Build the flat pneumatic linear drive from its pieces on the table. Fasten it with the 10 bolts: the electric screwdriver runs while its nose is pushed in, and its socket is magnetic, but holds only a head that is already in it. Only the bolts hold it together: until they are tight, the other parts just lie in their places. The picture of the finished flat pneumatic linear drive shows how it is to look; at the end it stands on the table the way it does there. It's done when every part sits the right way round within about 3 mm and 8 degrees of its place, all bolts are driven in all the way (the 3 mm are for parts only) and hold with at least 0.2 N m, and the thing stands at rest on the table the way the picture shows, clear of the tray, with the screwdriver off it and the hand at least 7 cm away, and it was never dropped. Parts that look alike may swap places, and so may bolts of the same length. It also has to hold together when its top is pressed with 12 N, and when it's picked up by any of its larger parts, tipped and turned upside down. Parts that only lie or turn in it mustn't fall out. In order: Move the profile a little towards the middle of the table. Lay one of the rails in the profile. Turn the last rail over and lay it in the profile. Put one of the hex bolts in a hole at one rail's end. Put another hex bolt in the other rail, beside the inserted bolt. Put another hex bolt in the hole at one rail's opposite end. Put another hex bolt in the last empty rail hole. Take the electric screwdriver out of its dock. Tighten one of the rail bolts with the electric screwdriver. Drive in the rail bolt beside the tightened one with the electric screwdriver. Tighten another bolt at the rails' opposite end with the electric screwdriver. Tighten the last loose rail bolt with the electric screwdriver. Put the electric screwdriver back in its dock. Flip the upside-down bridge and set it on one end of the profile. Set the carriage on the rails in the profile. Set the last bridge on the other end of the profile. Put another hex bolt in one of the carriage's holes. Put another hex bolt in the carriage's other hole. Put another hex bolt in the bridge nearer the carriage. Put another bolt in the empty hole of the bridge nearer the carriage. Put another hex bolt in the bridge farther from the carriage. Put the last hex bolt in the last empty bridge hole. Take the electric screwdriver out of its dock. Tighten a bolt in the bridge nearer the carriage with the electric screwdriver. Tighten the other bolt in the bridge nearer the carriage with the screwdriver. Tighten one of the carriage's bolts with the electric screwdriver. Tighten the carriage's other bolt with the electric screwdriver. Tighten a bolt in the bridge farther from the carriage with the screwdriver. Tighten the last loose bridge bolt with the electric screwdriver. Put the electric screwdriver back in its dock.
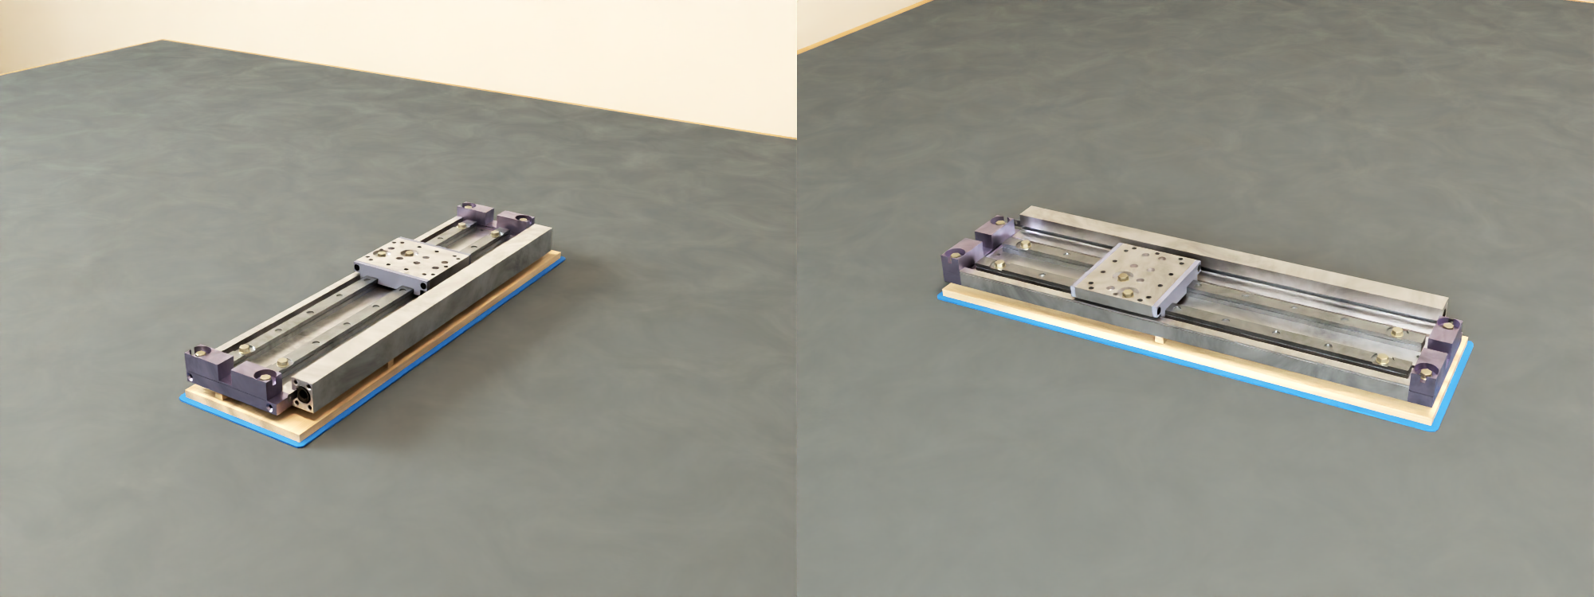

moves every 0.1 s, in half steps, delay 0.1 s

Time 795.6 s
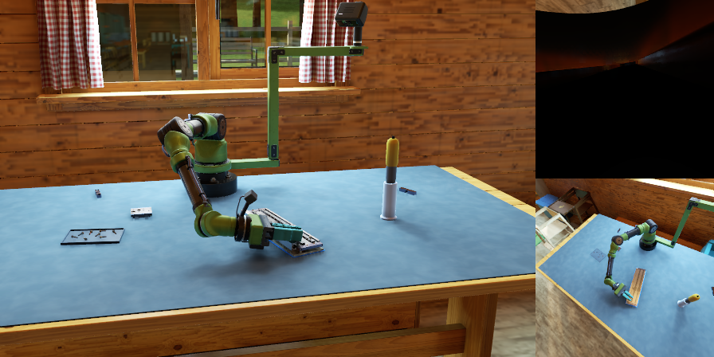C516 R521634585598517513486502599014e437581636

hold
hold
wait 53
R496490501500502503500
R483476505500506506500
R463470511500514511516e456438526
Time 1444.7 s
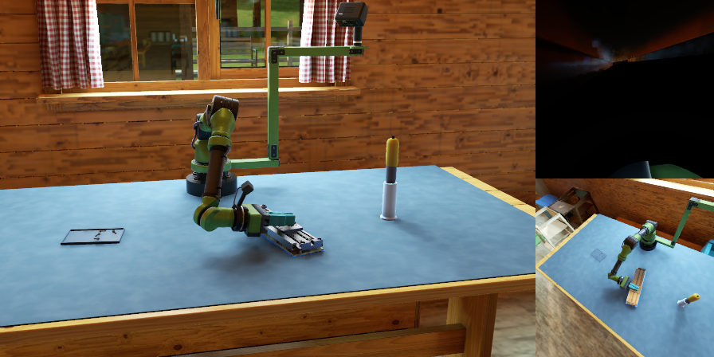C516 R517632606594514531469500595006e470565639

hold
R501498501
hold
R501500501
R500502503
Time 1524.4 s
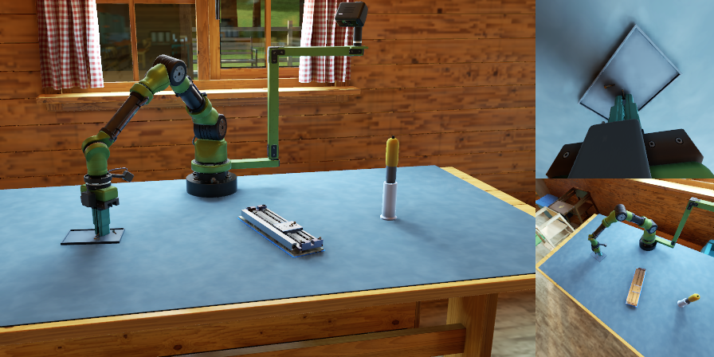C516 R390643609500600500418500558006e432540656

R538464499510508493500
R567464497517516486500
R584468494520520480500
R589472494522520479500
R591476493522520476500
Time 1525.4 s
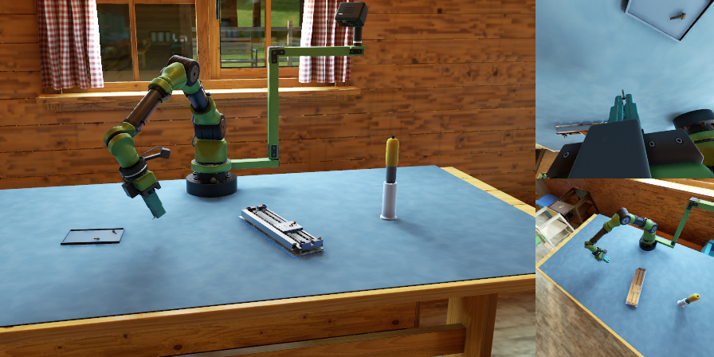C516 R432628606537589526441501581006e442540653

R595484477516522473500
R594488473513520473500
R595490469512520472500
R597492467510522470500
R601494469510522470500
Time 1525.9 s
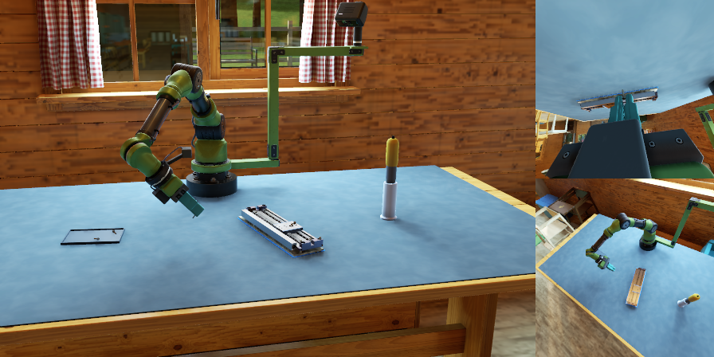C516 R459624600563572527459501591006e444544649

R601498469509520472500
R599500467507520470500
R597502465505522470500
R598504463503522469500
R597506462502522470500
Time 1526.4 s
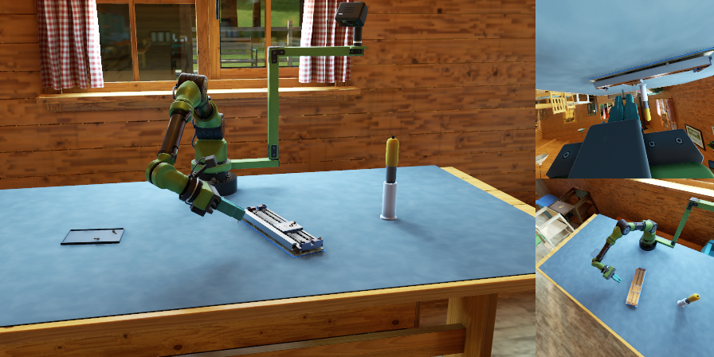C516 R486624591585550518478502598006e449550644

R597508462502522470500
R594510462500522472500
R590510460499520473500
R584508460499518476500
R568512467500514480500
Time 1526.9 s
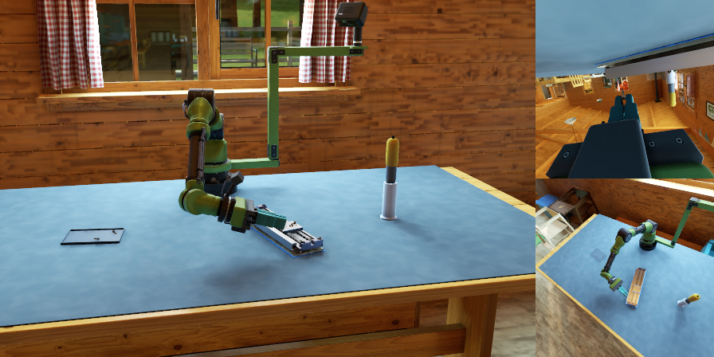C516 R513626582597524502497503600006e455559639

R546520478499510487500
R523520489497506494500
R507510496
R501504499500502500500
hold
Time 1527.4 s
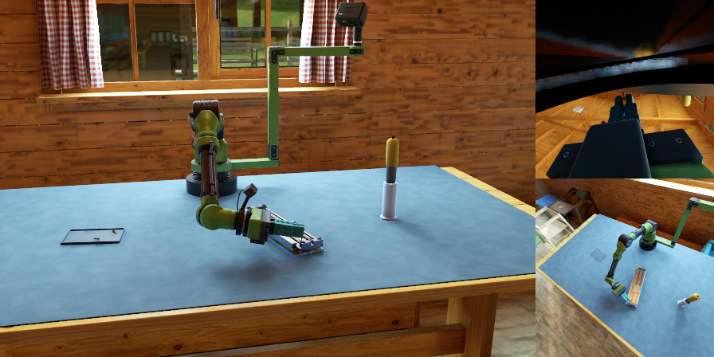C516 R522629578599516496504503600006e459567637

hold
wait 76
R503502500499500501500
R504502499499500504500
R503504497
R501508499
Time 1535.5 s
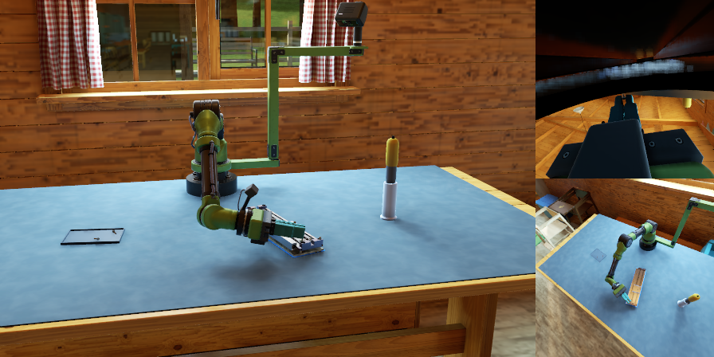C516 R522630578598517495504504600006e459567637

hold
R501504499
R501504499
R503504500
R501504499
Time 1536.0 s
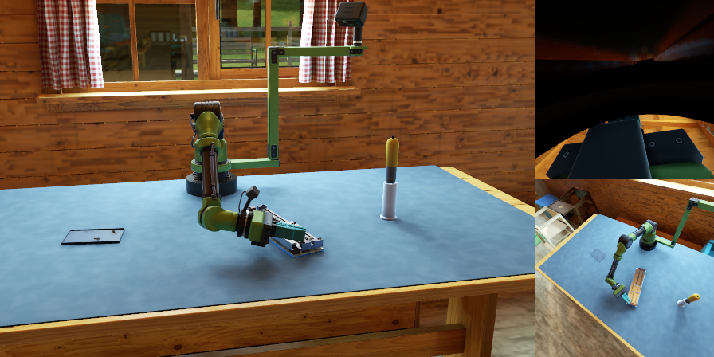C516 R522631577598517495504504600006e459568636

R501504499
R500504500
hold
hold
hold
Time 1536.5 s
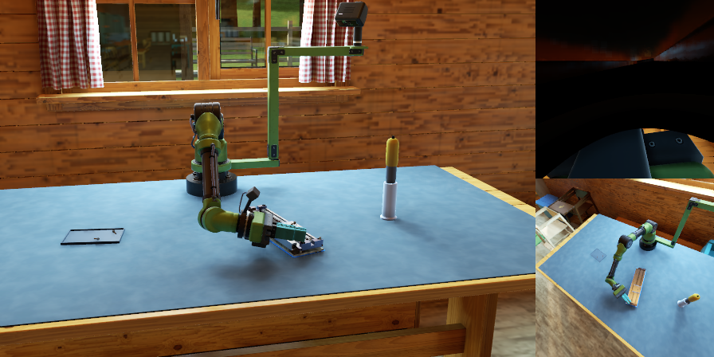C516 R523632577598517495504504600006e459569636

hold
hold
hold
hold
hold
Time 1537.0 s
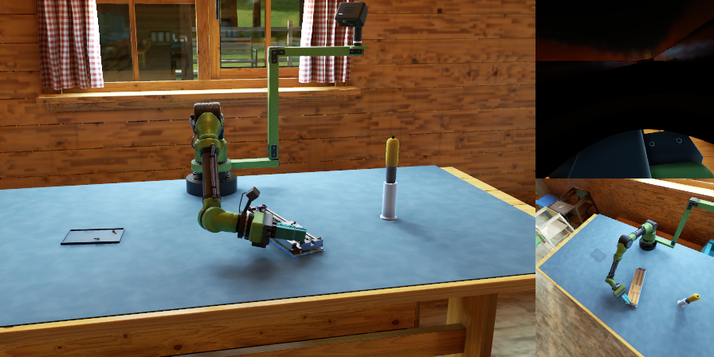C516 R523632577598517495504504600006e459569636

hold
hold
R499502501
hold
hold
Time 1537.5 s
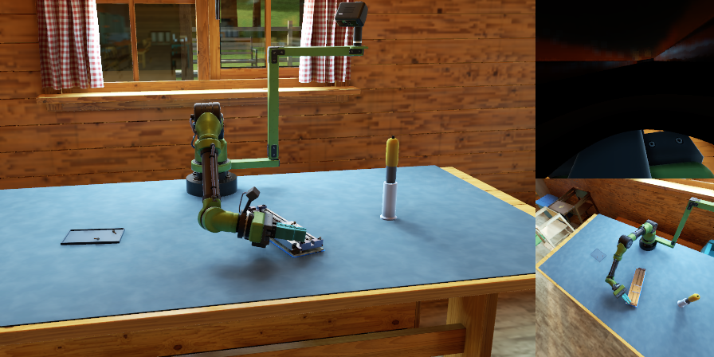C516 R523632577598517495504504600006e459569636

R500500497
hold
R500500497
hold
hold
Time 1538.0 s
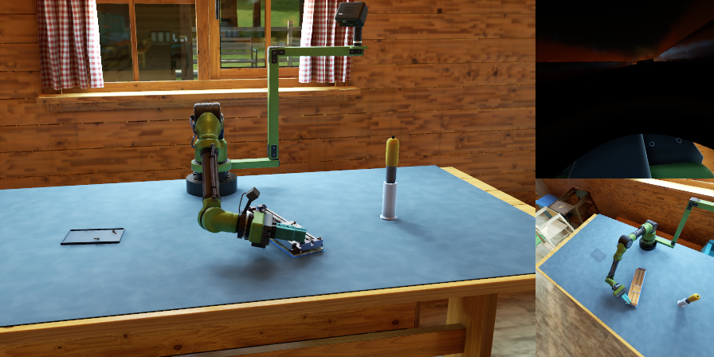C516 R523632577598517495504503600006e459569636

R503498497
hold
R504500499
hold
R504500501
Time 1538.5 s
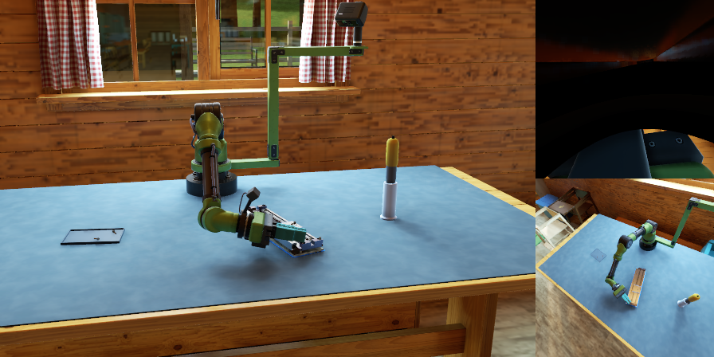C516 R523632577598518496504503600006e460569636

hold
hold
hold
hold
R503498503
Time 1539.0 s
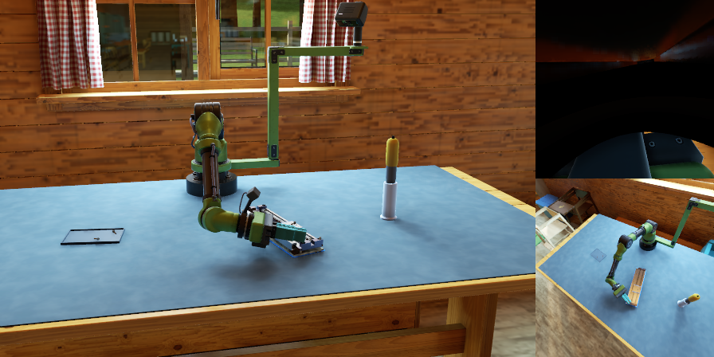C516 R523632577598518495504504600006e459568636

R501498501
R500500500
hold
hold
R499500499
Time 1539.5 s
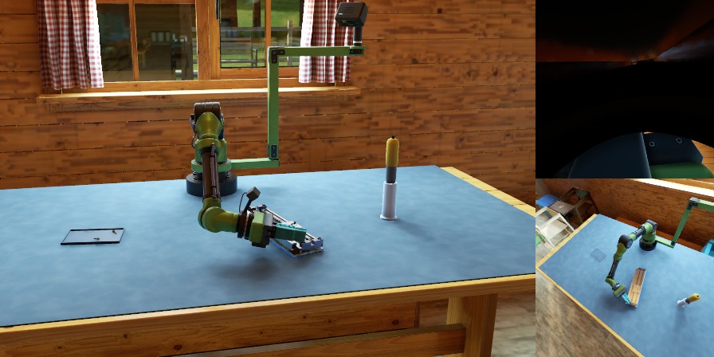C516 R523632577598517495504504600006e459568636

hold
R499500499
R499500496
R500500497
R503500500
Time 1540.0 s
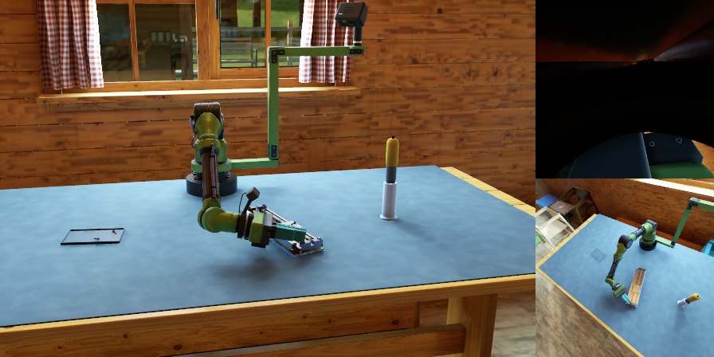C516 R523632577598517496504503600006e459569636

hold
hold
R503502500
hold
hold
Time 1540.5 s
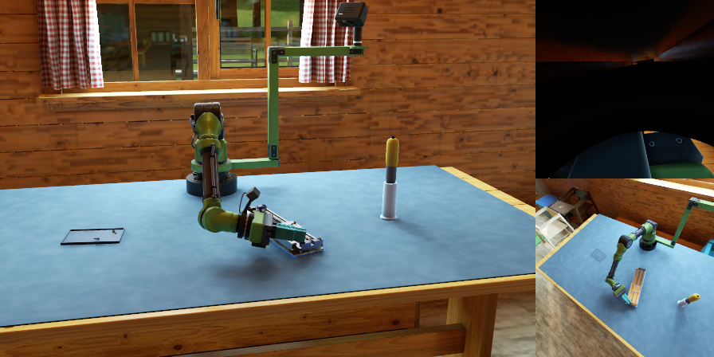C516 R523632577598518495504504600006e459569636

hold
hold
hold
hold
hold
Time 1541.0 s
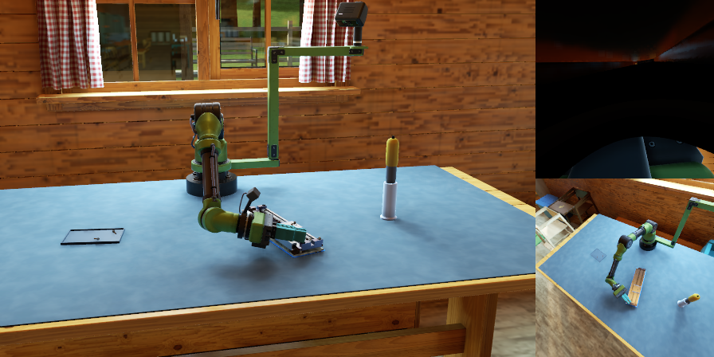C516 R523632577598518495504504600006e459569636

hold
R503500500500500500514
R503500500500500500508
hold
hold
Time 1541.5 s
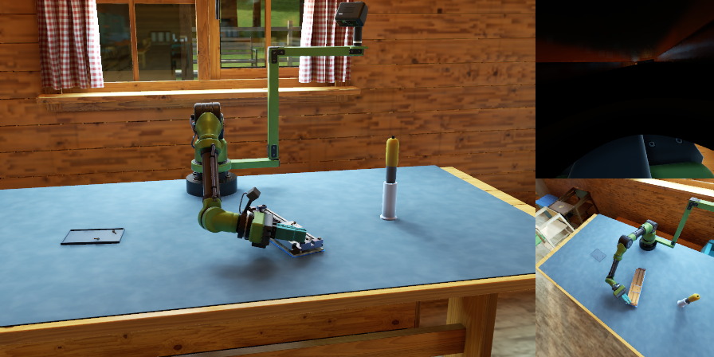C516 R523632577598518495504503600006e459569636

hold
hold
hold
hold
hold
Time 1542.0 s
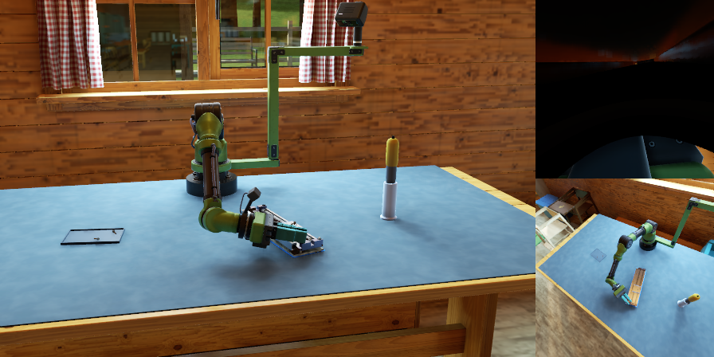C516 R523632577598518495504504600014e460569636

hold
hold
hold
hold
hold
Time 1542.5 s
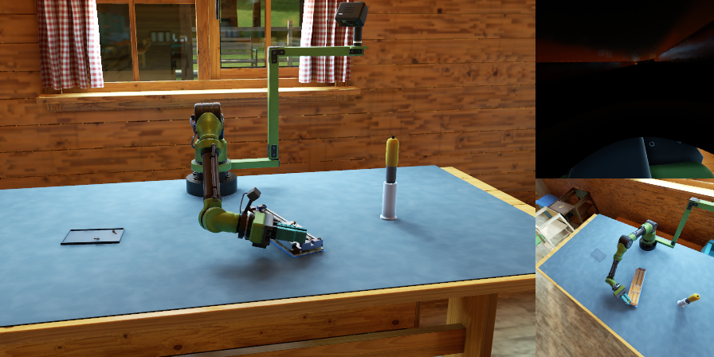C516 R523632577598518495504504600014e460569636

hold
hold
hold
hold
hold
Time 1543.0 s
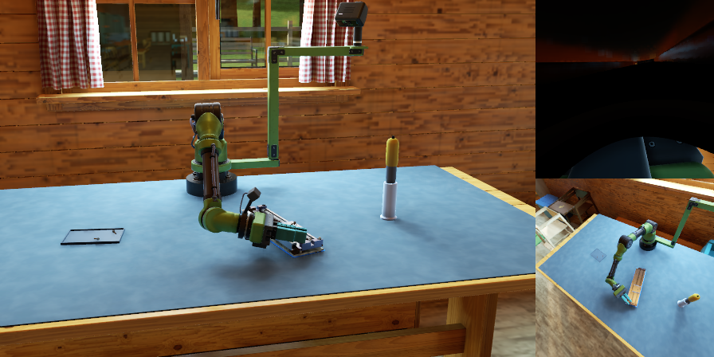C516 R523632577598518495504504600014e460569636

hold
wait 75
R496494501
R484478504501502504500
R465468509501504510516e497446517
R438472519501508518500
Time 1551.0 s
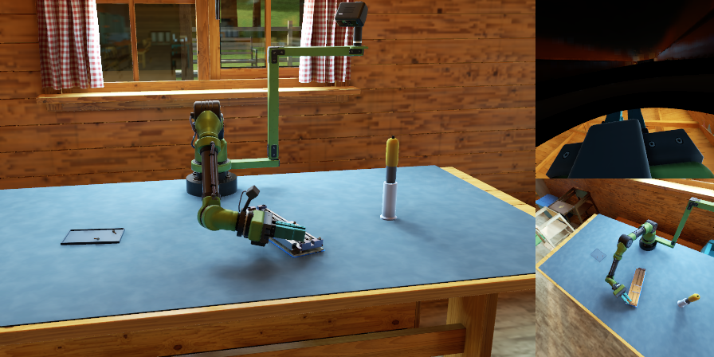C516 R522630578598519495505503600014e459566637

R418480524501510524500
R408484526502512525500
R401490527504512527500
R398494530504512527500
R396496531505512528500
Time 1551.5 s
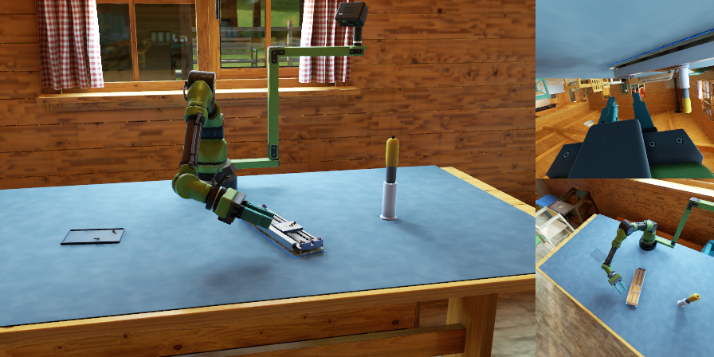C516 R499624583591539485514504599030e455547646

R398496530507512527500
R399494531507512527500
R398496530508514528500
R396500525508514528500
R395504521508514528500
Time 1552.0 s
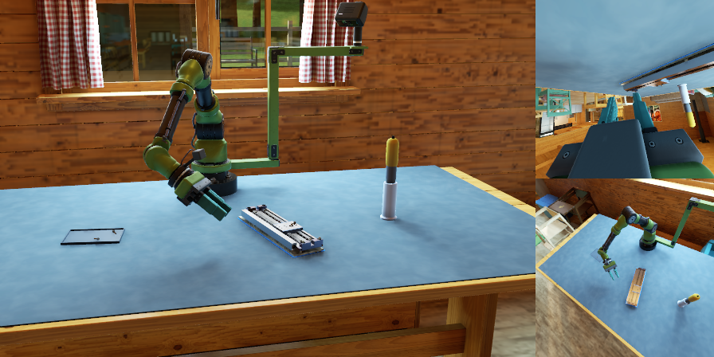C516 R471623591575562477526505596030e451534656

R395508518509514530500
R392512518511514528500
R391516517511514528500
R391516517512514530500
R395516513514514528500e502512487
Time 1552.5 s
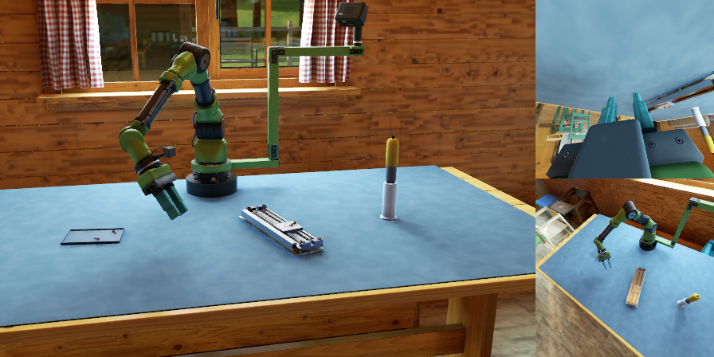C516 R441625595552581474538506593030e448531660

R398518507512516527500
R398518504512516527500
R394520506514514528500
R395520507514514526500
R402520506514514523500
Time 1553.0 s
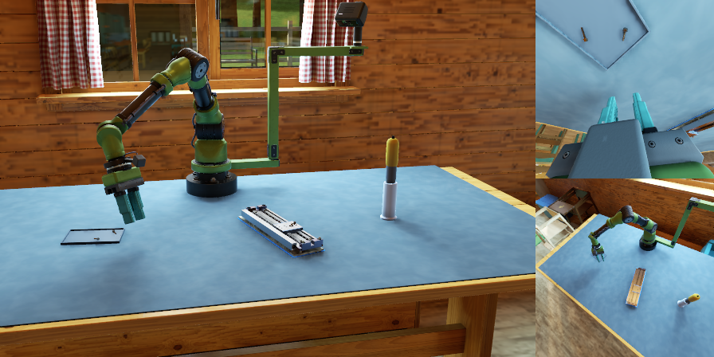C516 R412630597525595479549506587030e447537655

R418522502511512520500
R442524501508508514500
R467520501506504509500
R486510500
hold
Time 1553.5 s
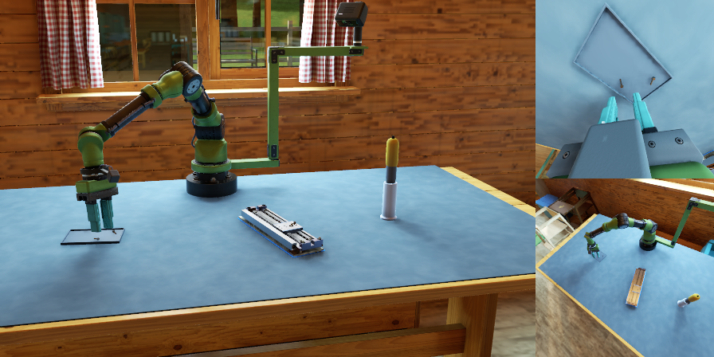C516 R393636597508599487555506583030e443545648

hold
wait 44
R500500500500500500481
R500502500
R499506501500498500500
R499512501
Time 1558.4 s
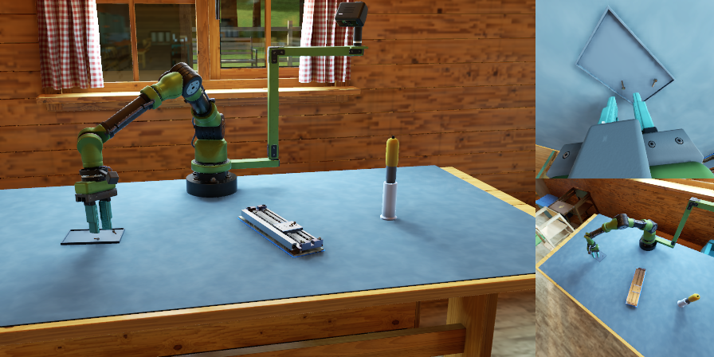C516 R392636597508599487555507583030e443545648

R497516500499498501500
R497516500
R500516500
R500514500
R500510500
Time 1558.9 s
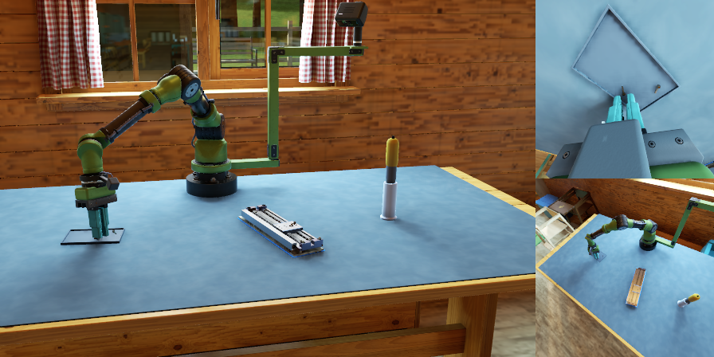C516 R392641597507599486554508584011e442547647

R500508500
R500508500
hold
hold
R500500500500500500489
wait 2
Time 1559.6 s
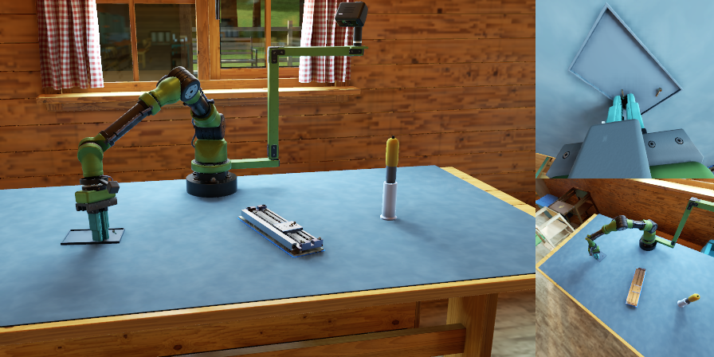C516 R392642597507599486554508584011e442548646

hold
hold
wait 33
R508488500500498497500
R520470500499496496500
R547462508493494490500
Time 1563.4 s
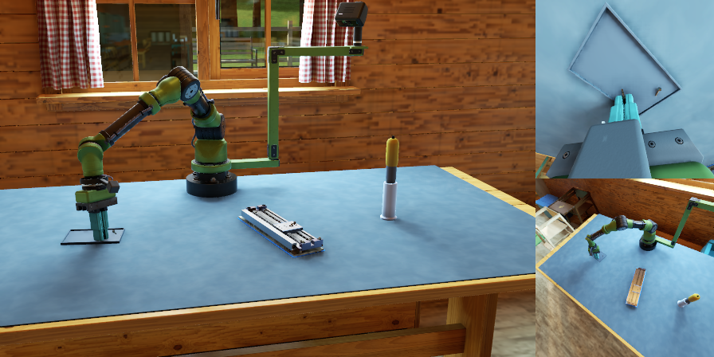C516 R393641597508599486554507584006e442547647

R579466521489490480500
R600470528489486474500
R607472530488486473500
R609476528486486472500
R607480527488486470500
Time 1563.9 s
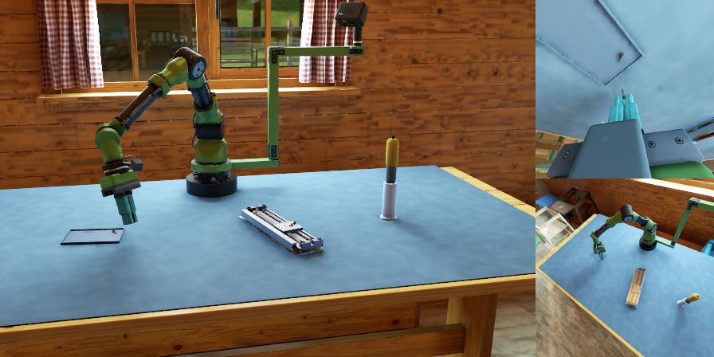C516 R414632603527594479547506588006e446534658

R606478528489484469500
R604472533489484469500
R606474534489486469500e508478528
R604478533491486467500
R601484538492484466500
